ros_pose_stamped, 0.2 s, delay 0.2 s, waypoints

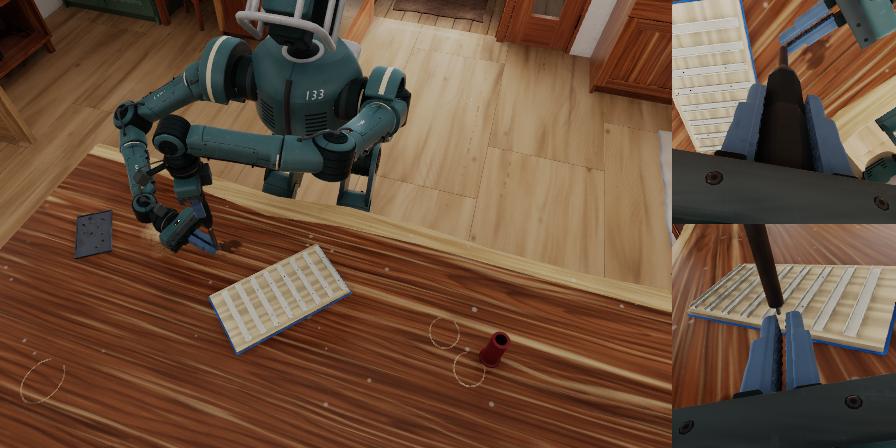R 435 -109 84, 17 97 -18, 98 -17 1, 5. L 440 -98 258, -1 0 -100, -87 -50 1, 28. Base. Camera 978 407 1072, -57 -20 -80, -32 95 -1
right_pose: {position: {x: 0.4352, y: -0.1086, z: 0.0839}, orientation: {x: -0.586, y: -0.495, z: -0.494, w: 0.410}}
right_gripper: {position: 0.0053}
left_pose: {position: {x: 0.4396, y: -0.0981, z: 0.2577}, orientation: {x: 0.866, y: -0.499, z: -0.004, w: 0.001}}
left_gripper: {position: 0.0284}
base: {forward: 0.0000, left: 0.0000, turn_left: 0.000}

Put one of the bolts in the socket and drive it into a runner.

right_pose: {position: {x: 0.4357, y: -0.1085, z: 0.0842}, orientation: {x: -0.590, y: -0.496, z: -0.489, w: 0.409}}
right_gripper: {position: 0.0076}
left_pose: {position: {x: 0.4615, y: -0.0380, z: 0.2477}, orientation: {x: 0.867, y: -0.498, z: -0.003, w: 0.001}}
left_gripper: {position: 0.0000}
base: {forward: 0.0000, left: -0.0001, turn_left: 0.000}
